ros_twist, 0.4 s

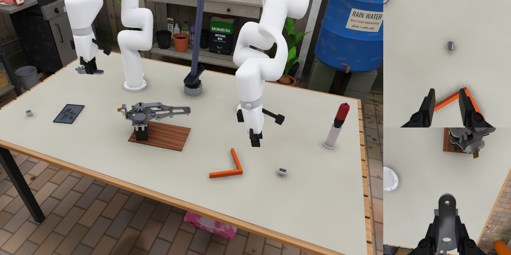R 393 -315 283, -1 -1 -100, 98 20 -1, 27. L 416 421 142, 2 27 -96, 100 2 3, 42. Camera 1285 499 881, -72 -28 -64, -37 93 0

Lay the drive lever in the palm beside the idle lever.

right_twist: {linear: {x: 0.029, y: 0.234, z: 0.001}, angular: {x: 0.01, y: -0.01, z: 0.11}}
right_gripper: {position: 0.000}
left_twist: {linear: {x: 0.019, y: 0.183, z: -0.125}, angular: {x: 0.12, y: 0.05, z: -0.23}}
left_gripper: {position: 0.042}
